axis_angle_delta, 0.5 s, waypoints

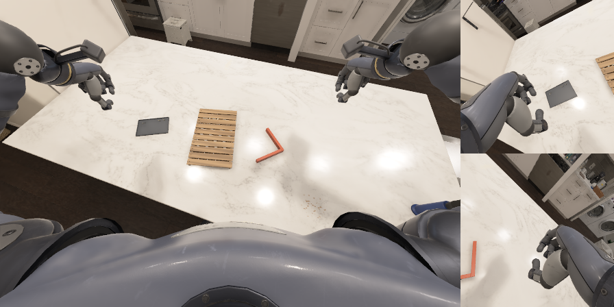R 471 -329 274, 0 0 -100, 98 -21 0, 6, tips 18 32 106, 18 63 108, 6 43 74, -10 40 66, -21 39 60. L 469 333 273, 0 0 -100, -98 -21 0, 18, tips 17 -24 106, 17 -70 108, 6 -44 74, -10 -40 66, -22 -39 59. Base. Camera 114 -1 597, 47 -1 -89, -2 -100 0

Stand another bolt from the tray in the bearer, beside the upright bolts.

right position: 0.0 0.0 0.0; gripper: 0.7; index: 0.0 0.0 0.0; middle: 0.0 0.0 0.0; ring: 0.0 -0.1 0.0; little: 0.0 0.0 0.0
left position: 2.3 1.7 -4.6; rotation: -0.39 -0.11 0.91 5.2; gripper: 1.2; thumb: 0.0 -0.5 0.0; index: 0.1 0.7 0.0; middle: 0.0 0.0 0.0; ring: 0.0 0.0 -0.1; little: 0.0 0.0 0.0
base: 0.0 0.0 0.0
